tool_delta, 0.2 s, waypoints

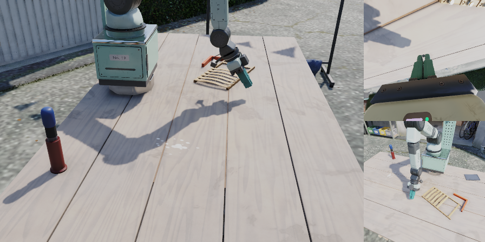R 263 574 1348, 53 85 -7, 25 -8 97, 7. Camera 634, 0 48 88, 100 0 0

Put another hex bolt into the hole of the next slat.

R502530495499518506500
